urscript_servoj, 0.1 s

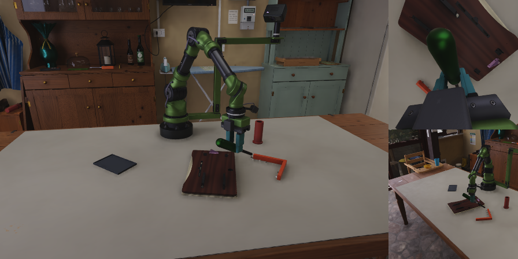R joints -30 30 -8 97 -10 63 58, 408 184 95, 1 2 -100, -83 -56 -2, 32. Camera 1257 -93 507, -92 14 -36, 15 99 0
servoj([-0.5256, 0.5169, -0.1470, 1.6855, -0.1769, 1.0931, 1.0176])
rq_move(167)

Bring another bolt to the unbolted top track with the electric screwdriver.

servoj([-0.4975, 0.5759, -0.1097, 1.5868, -0.2081, 1.1410, 0.8744])
rq_move(194)
